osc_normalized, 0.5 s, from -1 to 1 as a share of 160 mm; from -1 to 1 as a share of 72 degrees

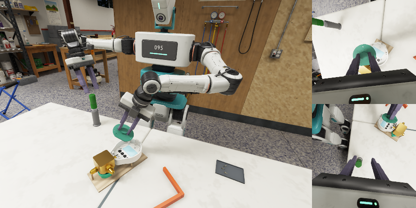R 379 -282 249, 0 29 -96, 100 1 1, 58. L 499 -12 151, -1 -45 -89, -17 88 -44, 32. Base. Camera 933 280 540, -84 -30 -45, -36 93 4

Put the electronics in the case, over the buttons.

[-0.100, -0.218, -0.135, -0.200, -0.002, 0.007, 0.10, 0.077, 0.099, -0.273, 0.304, -0.099, -0.390, 1.00, 0.000, 0.000, 0.000]
